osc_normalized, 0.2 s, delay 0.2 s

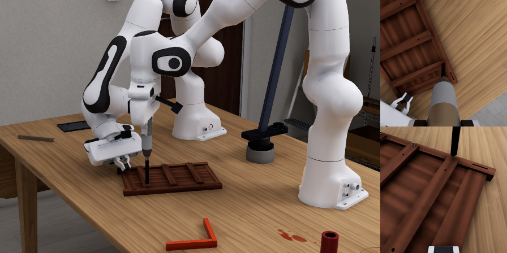R 487 -107 38, -7 77 -63, 100 9 0, 0. L 492 41 214, -1 1 -100, 71 71 0, 32. Camera 1359 1529 774, -54 -78 -31, -83 56 2

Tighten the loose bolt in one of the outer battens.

[0.000, 0.000, 0.000, 0.000, 0.000, 0.000, 1.00, 0.006, -0.001, -0.013, 0.000, 0.000, 0.000, 0.99]
